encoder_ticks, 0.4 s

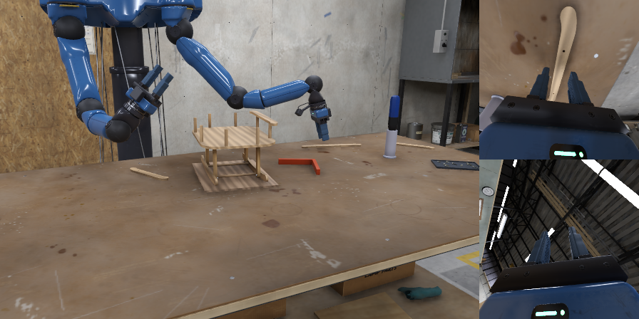R joints -19 31 63 141 -75 -53, 586 107 331, 0 65 76, -65 -58 49, 38. L joints 65 36 71 -4 -93 17, 323 777 46, 3 24 -97, -99 12 0, 38. Torso joints 568. Base. Camera 1872 25 406, -94 23 -26, 24 97 0
1827,2400,2759,3651,1194,1444,38,2792,2463,2857,2006,985,2242,38,568,0,0,2048

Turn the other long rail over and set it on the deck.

1827,2400,2759,3651,1193,1444,38,2793,2462,2849,2006,993,2241,38,568,0,0,2048
